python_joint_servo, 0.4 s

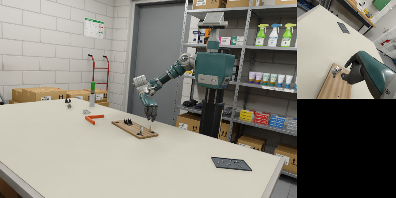R joints 26 42 -25 106 75 -77 -38, 483 -128 92, 1 5 -100, 33 94 5, 10, tips 15 29 124, 15 64 125, 6 43 74, -10 40 66, -21 39 59. Torso joints 678. Base. Camera 1480 583 420, -79 -59 -18, -61 79 9
arm.servo_j([0.448, 0.732, -0.444, 1.858, 1.313, -1.347, -0.666])
arm.gripper.move(0.010)
arm.move_thumb(0.015, 0.029, 0.124)
arm.move_index(0.015, 0.064, 0.125)
arm.move_middle(0.006, 0.043, 0.074)
arm.move_ring(-0.010, 0.040, 0.066)
arm.move_little(-0.021, 0.039, 0.059)
torso.move(0.678)
base.move(0.000, 0.000, 0.000)

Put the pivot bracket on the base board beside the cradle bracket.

arm.servo_j([0.261, 0.883, -0.245, 2.006, 1.247, -1.265, -0.397])
arm.gripper.move(0.012)
arm.move_thumb(0.015, 0.027, 0.124)
arm.move_index(0.015, 0.066, 0.125)
torso.move(0.679)
